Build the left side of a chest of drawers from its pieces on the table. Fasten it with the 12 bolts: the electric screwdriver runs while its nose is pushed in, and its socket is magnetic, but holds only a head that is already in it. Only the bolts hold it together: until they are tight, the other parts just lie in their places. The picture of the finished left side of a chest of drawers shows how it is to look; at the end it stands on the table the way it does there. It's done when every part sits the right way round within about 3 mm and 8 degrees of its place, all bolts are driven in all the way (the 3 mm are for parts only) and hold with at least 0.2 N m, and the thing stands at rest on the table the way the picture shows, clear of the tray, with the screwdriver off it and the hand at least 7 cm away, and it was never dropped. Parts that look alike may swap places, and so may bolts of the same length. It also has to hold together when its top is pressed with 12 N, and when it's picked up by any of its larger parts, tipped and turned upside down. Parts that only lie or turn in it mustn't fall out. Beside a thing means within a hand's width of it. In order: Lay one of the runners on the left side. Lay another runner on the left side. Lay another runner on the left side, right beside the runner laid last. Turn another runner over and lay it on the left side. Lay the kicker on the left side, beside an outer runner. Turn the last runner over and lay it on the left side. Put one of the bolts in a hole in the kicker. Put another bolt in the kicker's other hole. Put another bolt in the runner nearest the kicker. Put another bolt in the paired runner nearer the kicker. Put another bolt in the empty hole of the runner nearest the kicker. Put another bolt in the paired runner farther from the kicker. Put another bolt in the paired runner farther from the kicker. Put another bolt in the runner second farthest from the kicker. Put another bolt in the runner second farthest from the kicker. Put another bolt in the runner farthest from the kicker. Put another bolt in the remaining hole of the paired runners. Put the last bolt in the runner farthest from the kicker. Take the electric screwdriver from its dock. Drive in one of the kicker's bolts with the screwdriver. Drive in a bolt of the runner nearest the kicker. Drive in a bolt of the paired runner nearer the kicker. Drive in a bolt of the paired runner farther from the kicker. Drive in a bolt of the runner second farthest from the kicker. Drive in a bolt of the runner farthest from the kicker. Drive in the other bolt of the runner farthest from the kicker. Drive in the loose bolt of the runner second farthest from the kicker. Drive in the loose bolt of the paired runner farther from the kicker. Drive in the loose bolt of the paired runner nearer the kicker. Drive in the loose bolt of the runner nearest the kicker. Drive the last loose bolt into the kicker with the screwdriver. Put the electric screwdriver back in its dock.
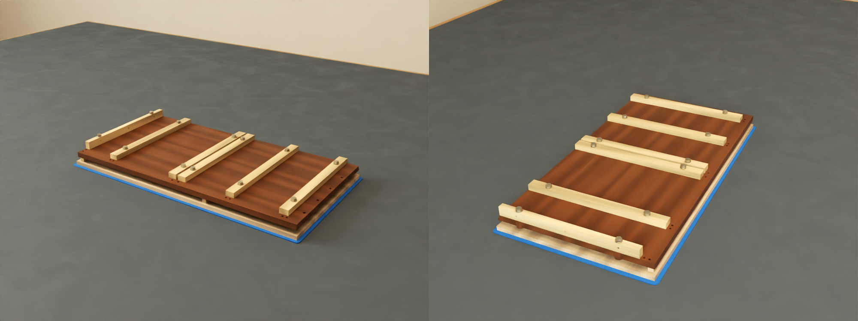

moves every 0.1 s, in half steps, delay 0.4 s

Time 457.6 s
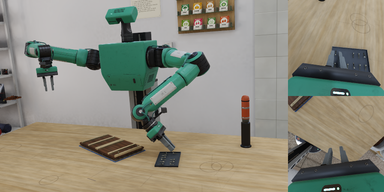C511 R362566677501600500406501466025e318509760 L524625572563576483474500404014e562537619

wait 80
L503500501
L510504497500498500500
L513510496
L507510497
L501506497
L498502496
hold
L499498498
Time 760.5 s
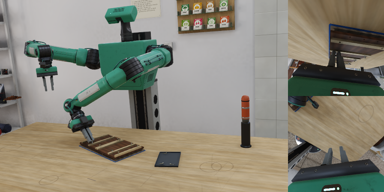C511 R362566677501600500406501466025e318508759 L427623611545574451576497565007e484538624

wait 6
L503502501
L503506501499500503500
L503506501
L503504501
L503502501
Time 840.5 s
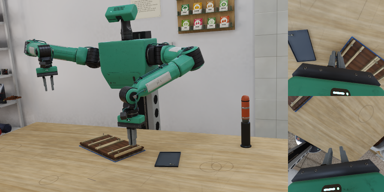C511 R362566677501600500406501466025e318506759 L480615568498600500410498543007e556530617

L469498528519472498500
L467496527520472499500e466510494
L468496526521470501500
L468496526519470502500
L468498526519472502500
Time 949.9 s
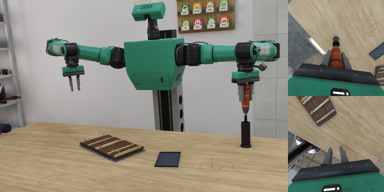C511 R403566659501600500406501466025e359508741 L607576581500600500406500466034e662532656

R556530437485526496500 L424482495
R559534434483528497500e518492427 L406498494
R559534434483528497500 L399506493
R560534435482528500500 L399506493
R560534435482528500500 L398506492e450486433
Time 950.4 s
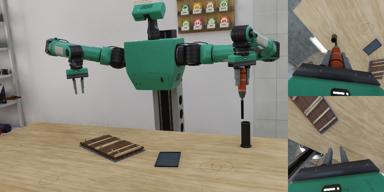C511 R411570650502600494402500479019e360507732 L602560581500600500406500466034e659531650

R559534434482528500500 L400504491
R559534434483530502500 L400504491
R562534435484530503500e554506409 L400508491
R562534435482528504500 L400506491e430490438
R559534438482528504500 L401506493
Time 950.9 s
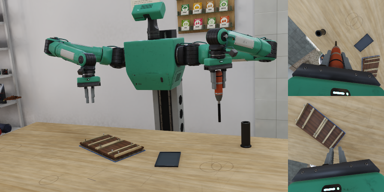C511 R426579633499598481400500503017e367506710 L577562578500600501406500466034e647528632

R556534437483528506500 L399504493
R555536435486528507500 L397508494
R555536435486528507500 L400508491
R556538437484528508500e585530423 L400508491e415496457
R555540440485526510500 L399508493
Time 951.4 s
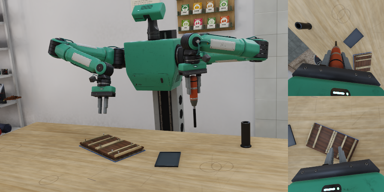C511 R445590612489593466405500533017e382508685 L547565574500600501406500466034e629526615

R554540443486526509500 L402506494
R553544443486526509500 L402506494
R550544442487526511500 L399506493e405498475
R545546451489524510500 L399508493
R539546461491520509500 L399508493
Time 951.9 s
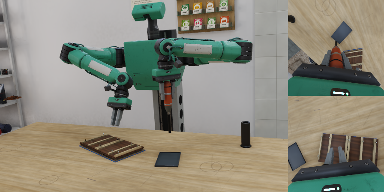C511 R459600596474588460416500554017e404516664 L521568572500600501406500466034e606525602

R524540475494512505500 L398510492
R510528488495506503500 L398510492e396502497
R501512497e516512497 L403510493
L414506493
L439502494
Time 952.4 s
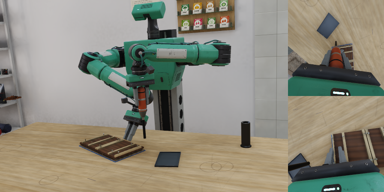C511 R474615579456580460433500574017e430530651 L491572569500600501406500466034e580526596

L463506498
L484500499
R499498503
hold
L499494503
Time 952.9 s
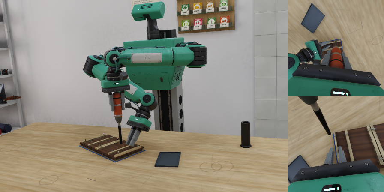C511 R476619577454579460435501576017e435533650 L467575567500600501406500466034e555526596

hold
hold
hold
hold
hold
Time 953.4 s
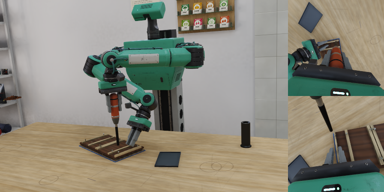C511 R476619577454579460435500576017e435533650 L465576566500600500406500466034e553526597

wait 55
R498504501
R496514502503500501500
R497518504
R497516504
R499510503
R499508503
hold
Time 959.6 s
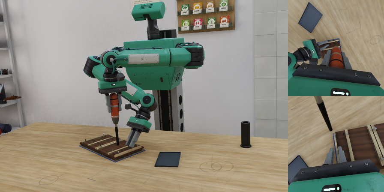C511 R475620577454579460435500576017e435535650 L464576566500600500406500466034e553526597

R499500503
R499498503500500500484
hold
hold
hold
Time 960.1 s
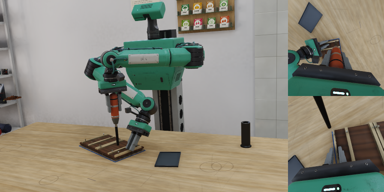C511 R475624577453579461435499576017e436537650 L464576566500600500406500466034e553526597

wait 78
L500498504
L499508507
L500520509
L498526510
L498526510
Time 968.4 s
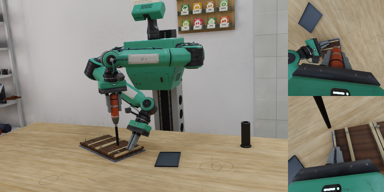C511 R475624577453579461435499576005e436537650 L464576566500600500406500466034e553526597

L500518509
L501506506
L500500504
L499500503
L499500503
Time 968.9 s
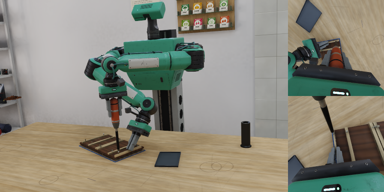C511 R475624577453579461435499576005e436537650 L464581567500600500406500466034e553529596

hold
L500498504
hold
hold
hold
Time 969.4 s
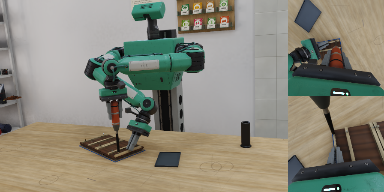C511 R475624577453579461435499576005e436537650 L464584568500600500406500466034e553531596

hold
hold
hold
hold
hold
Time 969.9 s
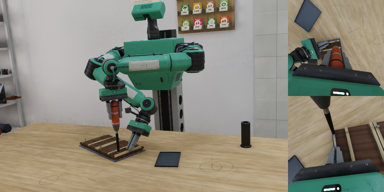C511 R475624577453579461435499576005e436537650 L464584568500600500406500466034e554531596

L499502503
L499504503
hold
L500504504
L500506504
